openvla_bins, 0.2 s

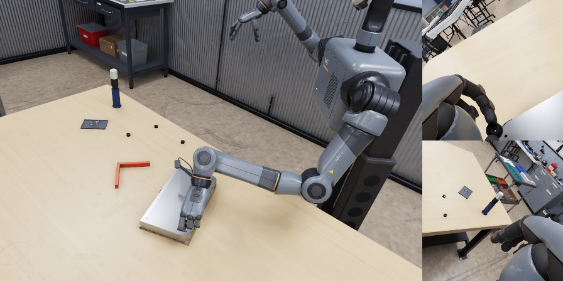R 156 -480 1445, -9 81 57, -100 -9 -3, 96, tips 17 -13 122, 29 106 123, 6 107 125, -18 107 121. L -73 267 973, -10 82 56, 20 -53 82, 4, tips 17 -32 107, 25 -61 108, 6 -44 65, -13 -42 58. Base. Camera 848, 9 -81 -57

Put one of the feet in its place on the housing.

128 128 128 128 128 128 255 128 128 128 128 128 128 128 128 128 128 128 128 128 135 131 128 128 128 0 128 128 128 128 128 128 128 128 128 128 128 128 128 128 128
